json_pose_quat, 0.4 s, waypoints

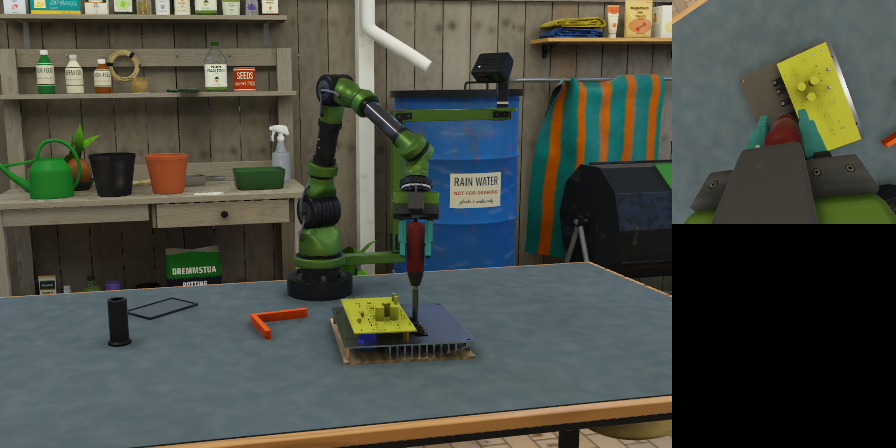R 406 132 186, 38 -12 -92, -30 -95 0, 40. Camera 1863 -316 510, -97 19 -17, 19 98 -1
{"arm": {"position": [0.406, 0.132, 0.186], "rotation": [0.032, 0.968, -0.150, 0.199], "gripper": 0.040}}

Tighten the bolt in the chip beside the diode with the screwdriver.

{"arm": {"position": [0.417, 0.131, 0.197], "rotation": [0.033, 0.968, -0.152, 0.198], "gripper": 0.000}}
